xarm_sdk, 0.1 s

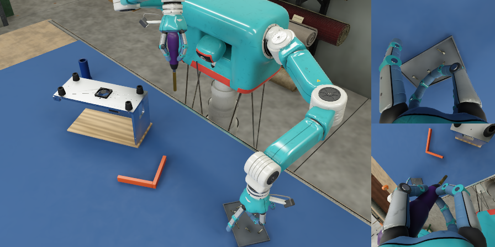R 425 117 357, 29 33 -90, -95 1 -30, 24, tips 0 -22 121, 16 0 118, 0 15 119, -21 0 120. L 513 532 38, -1 0 -100, 29 96 0, 0, tips 0 5 110, 77 0 121, 0 -5 111, -77 0 121. Base. Camera 1054 800 910, -53 -53 -66, -71 70 1
right.set_servo_cartesian([425.1, 116.8, 357.5, -161.7, 18.4, -84.8])
right.set_gripper_position(161)
right.move_thumb(0.0, -22.0, 120.7)
right.move_index(16.1, 0.0, 117.9)
right.move_middle(0.0, 15.4, 118.6)
right.move_ring(-20.7, 0.0, 120.2)
left.set_servo_cartesian([512.6, 531.5, 38.1, 180.0, -0.4, 163.1])
left.set_gripper_position(0)
left.move_thumb(0.0, 4.8, 110.4)
left.move_index(76.9, 0.0, 121.3)
left.move_middle(0.0, -5.3, 110.5)
left.move_ring(-76.9, 0.0, 121.0)
base.move(0.0, 0.0, 0.0)

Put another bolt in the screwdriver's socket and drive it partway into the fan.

right.set_servo_cartesian([424.9, 116.6, 358.3, -161.7, 18.5, -84.8])
right.set_gripper_position(60)
right.move_thumb(0.0, 4.0, 103.7)
right.move_index(-6.9, -11.0, 102.7)
right.move_middle(0.0, 0.4, 109.7)
right.move_ring(8.3, -10.0, 100.2)
left.set_servo_cartesian([512.4, 529.7, 41.0, 180.1, -0.2, 163.3])
left.move_thumb(0.0, 1.8, 108.3)
left.move_index(83.6, 0.0, 117.7)
left.move_middle(0.0, -0.4, 107.4)
left.move_ring(-83.7, 0.0, 117.9)
